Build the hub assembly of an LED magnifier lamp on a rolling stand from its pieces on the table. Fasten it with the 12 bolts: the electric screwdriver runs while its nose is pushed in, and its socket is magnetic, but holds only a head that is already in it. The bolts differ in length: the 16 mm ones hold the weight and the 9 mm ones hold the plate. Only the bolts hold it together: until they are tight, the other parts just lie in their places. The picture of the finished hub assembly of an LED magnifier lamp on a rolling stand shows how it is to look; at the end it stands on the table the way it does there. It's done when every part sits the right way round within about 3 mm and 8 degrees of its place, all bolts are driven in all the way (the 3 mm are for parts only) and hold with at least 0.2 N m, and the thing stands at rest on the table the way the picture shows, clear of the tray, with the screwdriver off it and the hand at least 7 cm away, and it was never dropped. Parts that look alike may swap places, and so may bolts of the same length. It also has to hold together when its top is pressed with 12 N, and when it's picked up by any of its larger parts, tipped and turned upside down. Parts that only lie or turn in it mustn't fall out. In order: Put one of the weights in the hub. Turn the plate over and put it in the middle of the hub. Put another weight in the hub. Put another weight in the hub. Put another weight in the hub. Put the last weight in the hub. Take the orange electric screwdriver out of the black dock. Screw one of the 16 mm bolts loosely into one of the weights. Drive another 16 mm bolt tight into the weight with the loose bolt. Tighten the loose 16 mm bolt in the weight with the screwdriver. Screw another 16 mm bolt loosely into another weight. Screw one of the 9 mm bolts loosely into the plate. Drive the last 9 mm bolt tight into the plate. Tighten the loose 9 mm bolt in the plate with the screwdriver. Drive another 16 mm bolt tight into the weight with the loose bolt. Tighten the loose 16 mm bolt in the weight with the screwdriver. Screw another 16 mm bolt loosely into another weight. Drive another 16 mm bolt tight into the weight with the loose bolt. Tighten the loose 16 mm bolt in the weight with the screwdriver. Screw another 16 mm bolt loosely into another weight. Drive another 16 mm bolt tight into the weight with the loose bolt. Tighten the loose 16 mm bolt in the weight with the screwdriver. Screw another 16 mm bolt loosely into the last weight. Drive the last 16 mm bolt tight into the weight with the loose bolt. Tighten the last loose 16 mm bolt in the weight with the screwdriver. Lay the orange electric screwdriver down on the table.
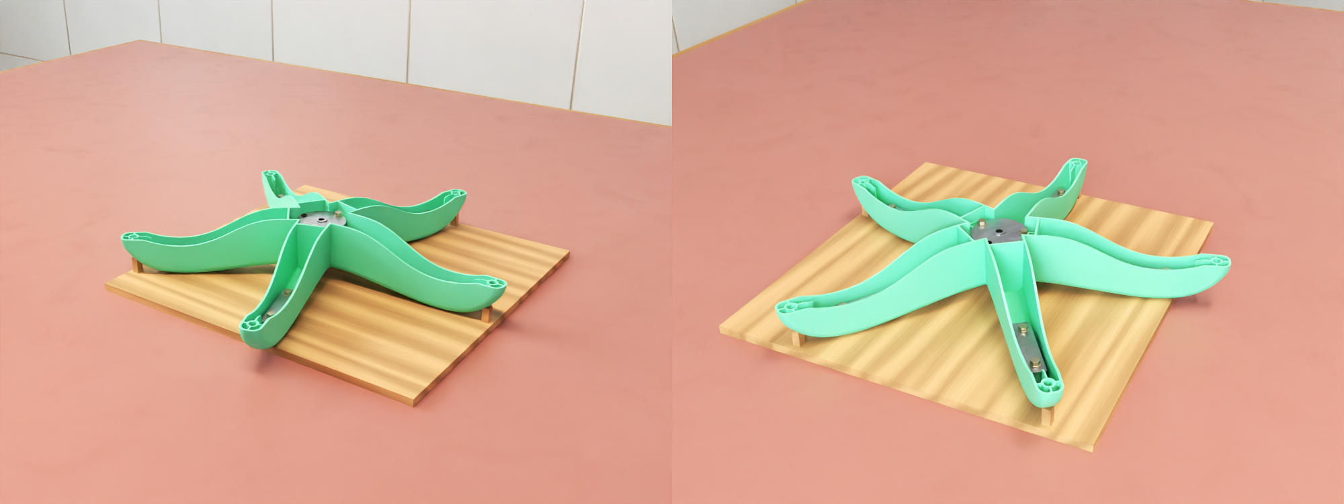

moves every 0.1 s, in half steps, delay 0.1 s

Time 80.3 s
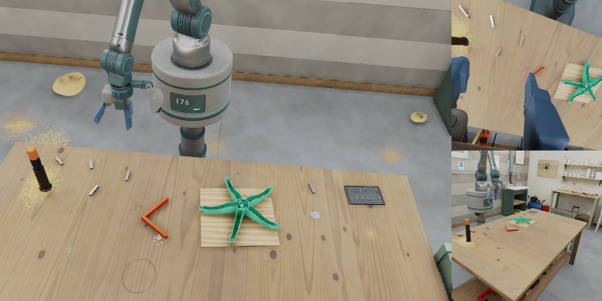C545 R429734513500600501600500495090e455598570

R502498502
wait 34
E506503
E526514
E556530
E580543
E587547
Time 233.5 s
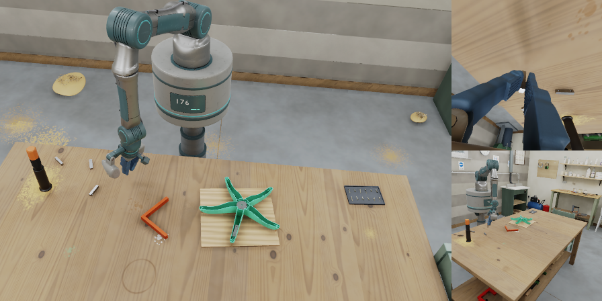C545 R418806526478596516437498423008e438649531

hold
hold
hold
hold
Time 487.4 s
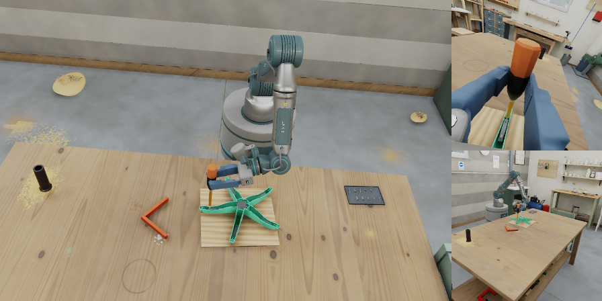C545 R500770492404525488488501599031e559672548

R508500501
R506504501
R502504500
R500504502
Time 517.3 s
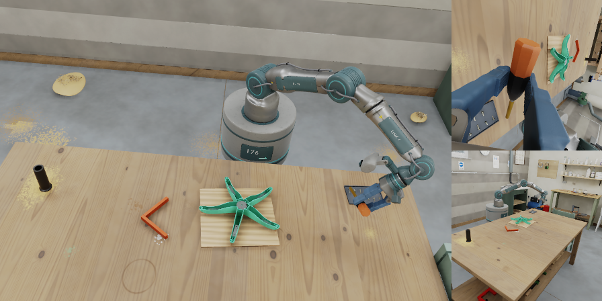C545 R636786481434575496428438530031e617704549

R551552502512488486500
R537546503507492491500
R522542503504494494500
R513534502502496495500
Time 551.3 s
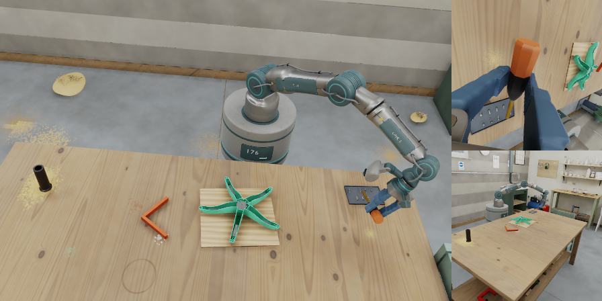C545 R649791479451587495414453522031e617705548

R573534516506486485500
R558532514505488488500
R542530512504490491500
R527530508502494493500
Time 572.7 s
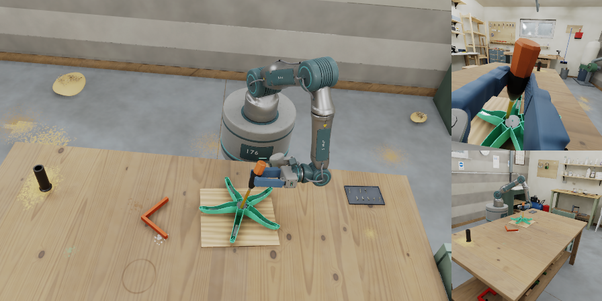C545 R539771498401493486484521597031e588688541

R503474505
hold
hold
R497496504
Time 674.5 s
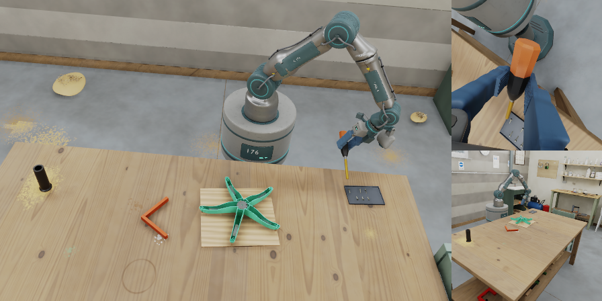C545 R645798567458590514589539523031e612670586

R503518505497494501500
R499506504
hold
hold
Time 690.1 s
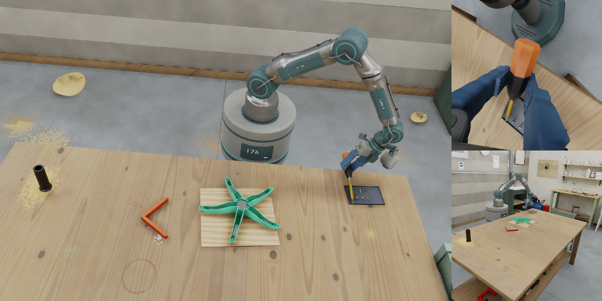C545 R648810547457590501589542515031e621681578

R498490506
R498486506
R498478508
R498474508
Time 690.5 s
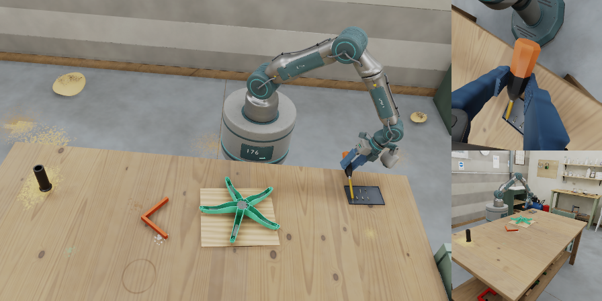C545 R648809548457590502589542516031e620680578

R498480506
R499490504
hold
hold
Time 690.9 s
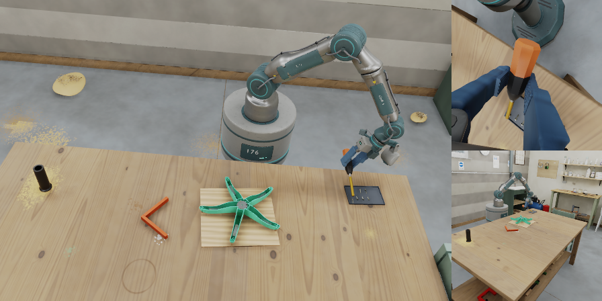C545 R648806549457590502589542516031e619678580

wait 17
R496488499500502500500
R488476497
R471468492500506500500
R451470484499510502500
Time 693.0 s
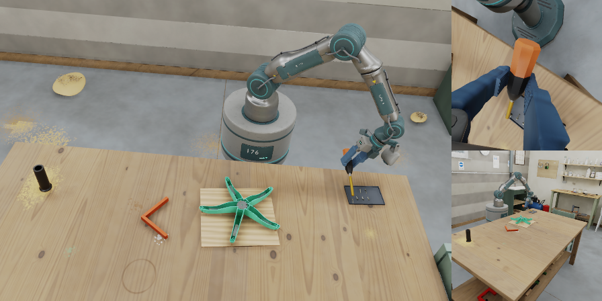C545 R647805548457590502590542515031e617677580

R432472475499512502500
R421470468500516502500
R414466464500518500500
R414466461500520500500
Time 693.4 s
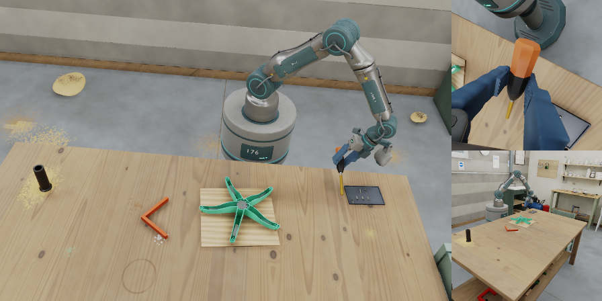C545 R637800544457590505590542509031e609672577

R415468461498520500500
R416470462498520500500
R417470462496520500500
R418472459496522500500
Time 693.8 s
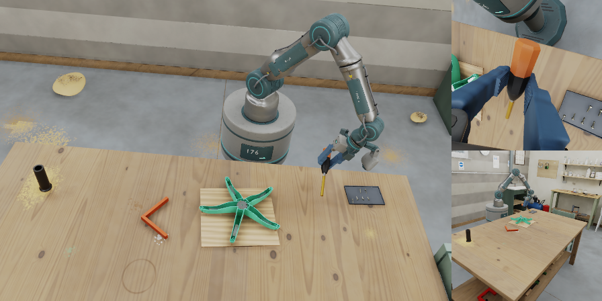C545 R617794535460591512591541494031e596666574

R418474456494524498500
R416476454494524498500
R417474453494524497500
R421476452494524497500
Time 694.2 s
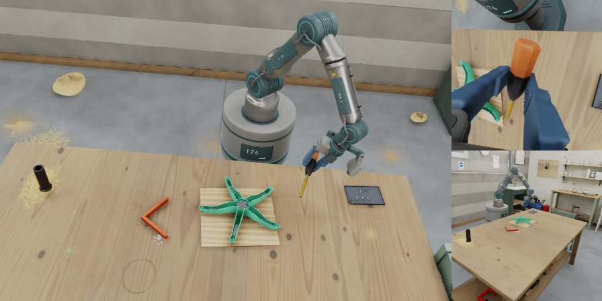C545 R600789526465592516589538477031e585662572

R420474452491524498500
R416472450489522498500
R413472450489522499500
R413474449489522499500
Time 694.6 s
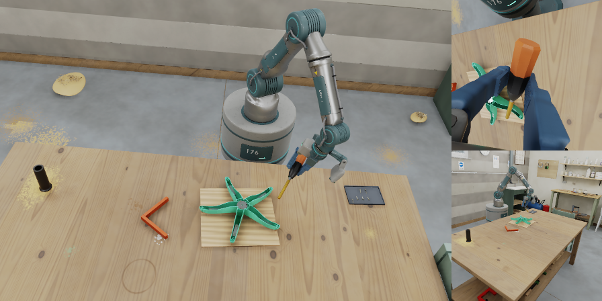C545 R584784516470594517585534460031e574660570

R414478450489522500500
R412478449488522499500
R410478449488522499500
R411480451488520500500
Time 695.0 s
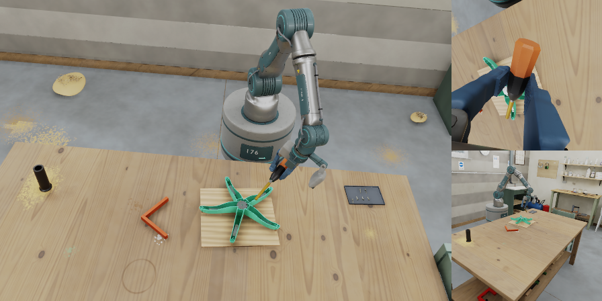C545 R566780505475596515578529444031e565659569

R411482451488518500500
R409480451488518501500
R409478450487518502500
R410478451487518503500
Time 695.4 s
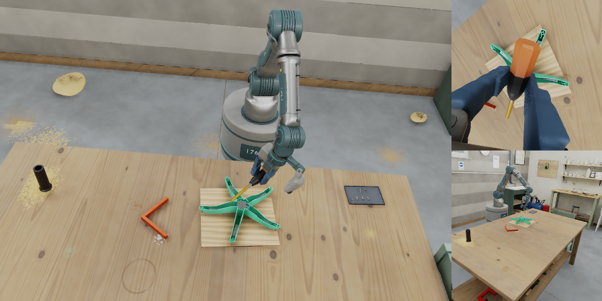C545 R547777495478597511569523432031e557660566

R413476451487516503500
R413476450489516502500
R412478449487514504500
R409480448487514505500
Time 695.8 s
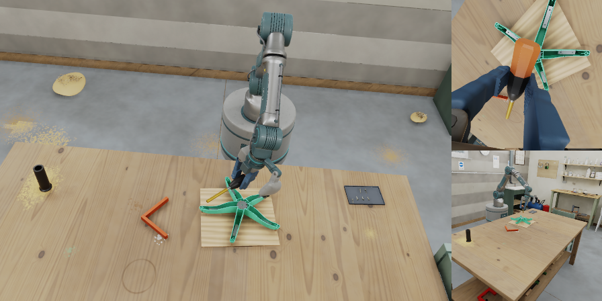C545 R529773485478597506560518422031e550662563

R410480451488514505500
R410480452486514504500
R412480453486512505500
R413480453487510505500
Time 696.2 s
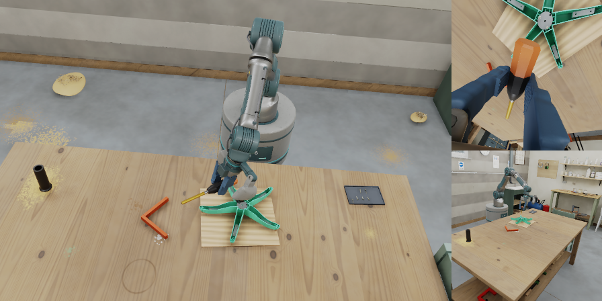C545 R510770474477597500551512415031e543665559

R413482454487510506500
R411482454487510506500
R411484455487510506500
R407484457486510508500
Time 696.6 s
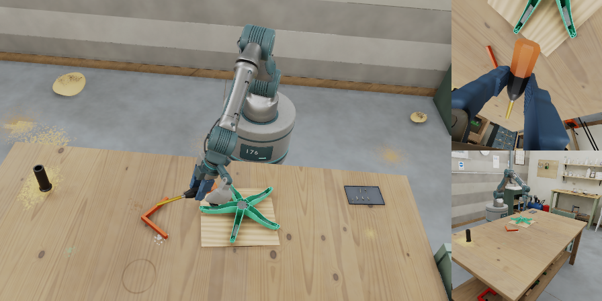C545 R491767465474596493544506410031e535670554

R407486457487510509500
R411486458485508508500
R420486459486508507500
R427484462488506508500
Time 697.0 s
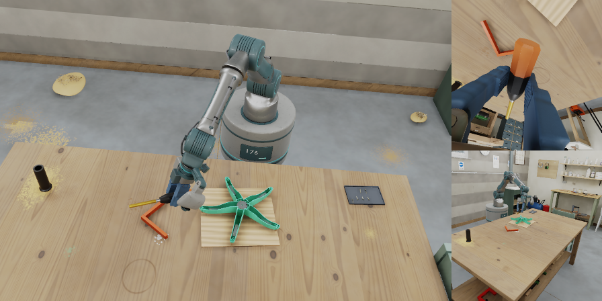C545 R474765457470595488538500407031e527677549

R439484469491504507500
R449488476491504508500
R467488485492504506500
R485492493
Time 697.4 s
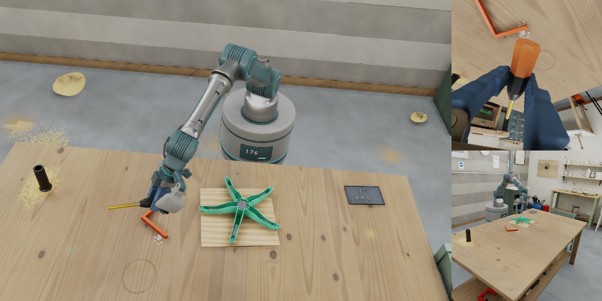C545 R459763449465592483534495406031e521683545

hold
hold
hold
hold
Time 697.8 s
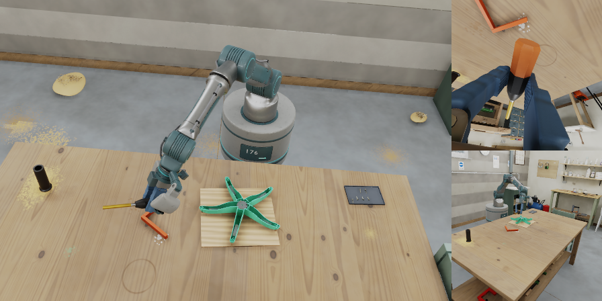C545 R455763448463591481533493406031e520684545

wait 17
R505494504
R518488509502498499500
R536482518505496497500
R560486532507496496500
R577498542510494495500
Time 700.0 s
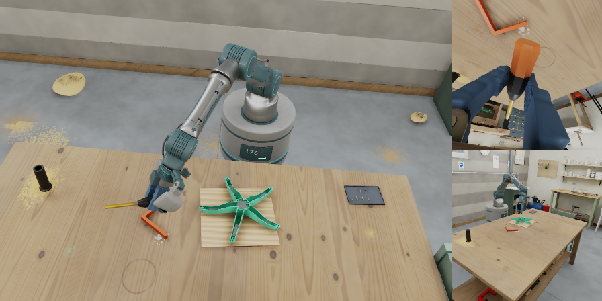C545 R459761449465592481534494406031e522682546

R590506546513492494500
R596508548513492492500
R599508549514492492500
R598508551512492492500
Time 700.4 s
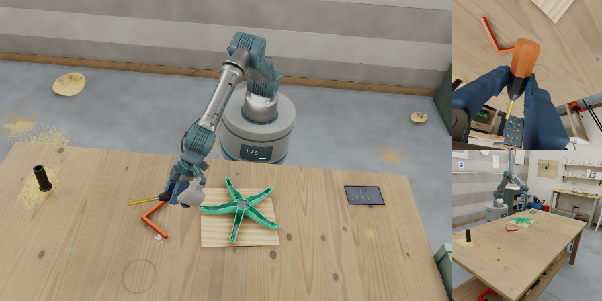C545 R476763458469594486539499408031e529674552

R597510552512490492500
R597514553512490493500
R597514552513490493500
R596512553513488493500
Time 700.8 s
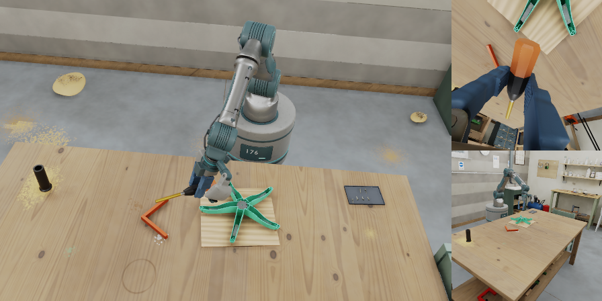C545 R495766468474596492545505411031e537667558

R595510555513488494500
R596512558512488496500
R596512555511488495500
R596512551511486495500
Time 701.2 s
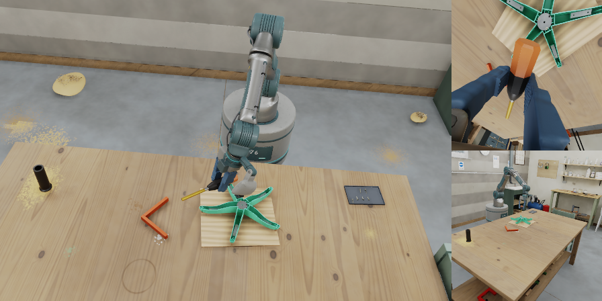C545 R515769479478597498552510415031e545662563

R594512551511486496500
R595514554513484497500
R595514555511484496500
R594516557511484497500
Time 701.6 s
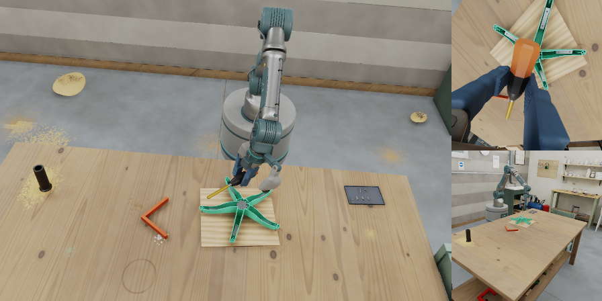C545 R534772489480598503561515422031e552659568

R592516558511482497500
R592516559511482498500
R591516556511482498500
R591516555510480500500
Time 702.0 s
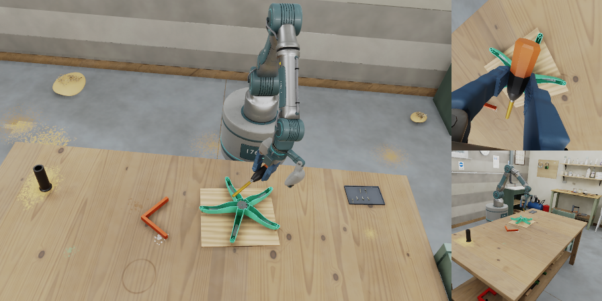C545 R553776501480598507571519432031e559657573

R590516557510478500500
R588514559509478499500
R585514558511478498500
R583516559511478499500
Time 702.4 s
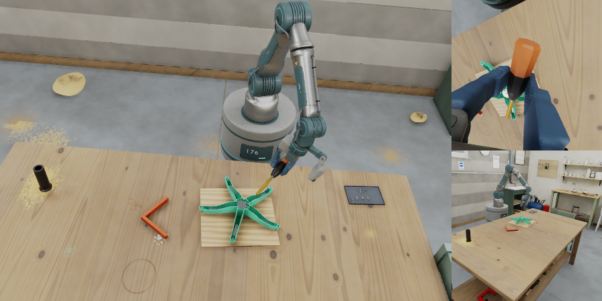C545 R572780512478597510580524445031e566656576

R586518555509476500500
R586520556509476500500
R586522555509476501500
R584524556507476502500
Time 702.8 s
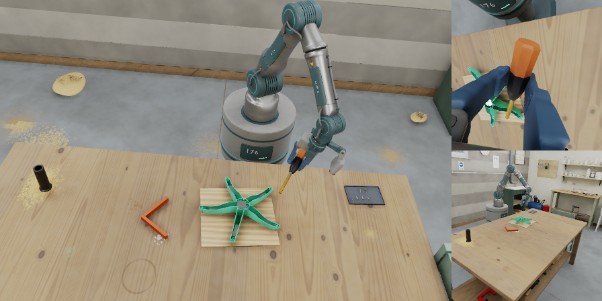C545 R589784523476596512588527461031e574657577

R586524554506476500500
R587524554506476501500
R587522551506476501500
R586522548504476501500
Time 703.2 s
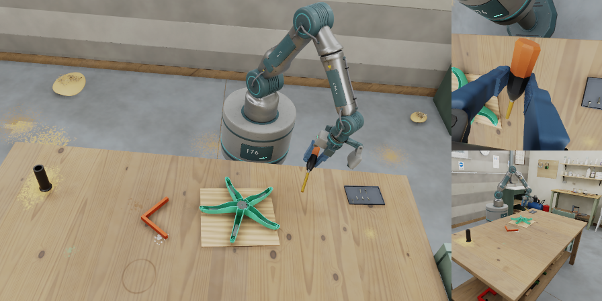C545 R607790534472595512593530478031e584659578

R587522548502478500500
R586526548502478498500
R586524547502480498500
R585524545502480498500
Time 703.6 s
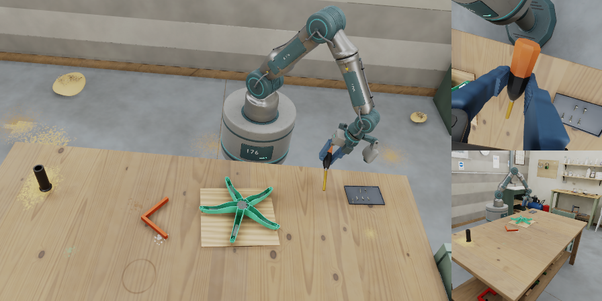C545 R625795544469595509595532494031e596663580

R581522542502482498500
R575522538500486498500
R560520530500490498500
R545518523501490496500
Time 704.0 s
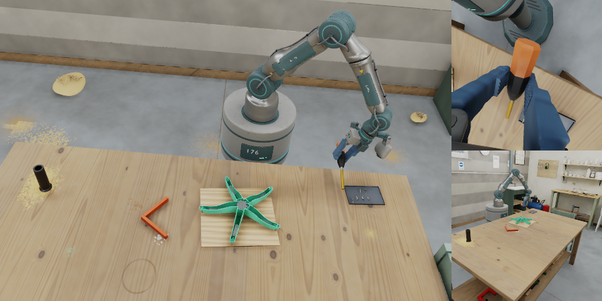C545 R642800552468595505595531506031e608669582

R530520515
R517524509498496498500
R507516504
hold
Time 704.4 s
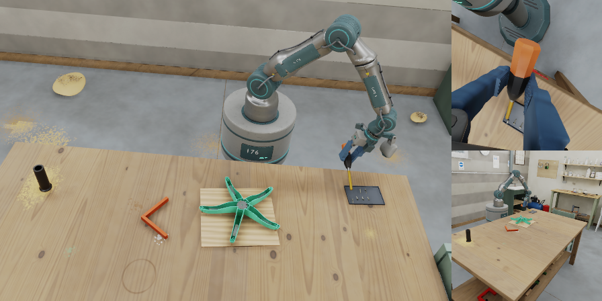C545 R649806555469595504595530511031e613672583

R500494502
hold
R500496502
hold
hold
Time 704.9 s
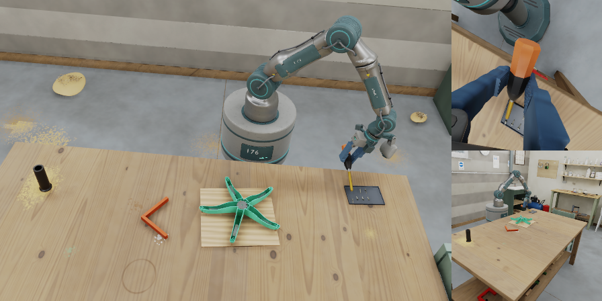C545 R649806556470595504595530511031e614673583

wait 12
R498500489
R497504475
R498508471
R497508477
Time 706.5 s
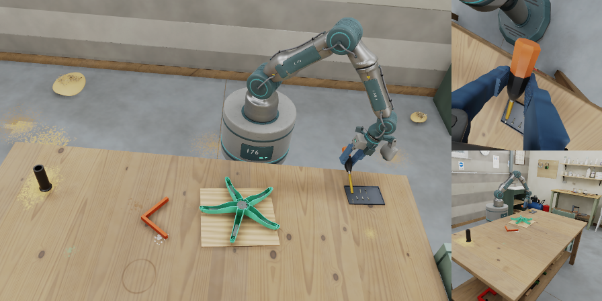C545 R649808552470595504595530511031e614674582

R499508485
R500504488
R500502492
R499500496
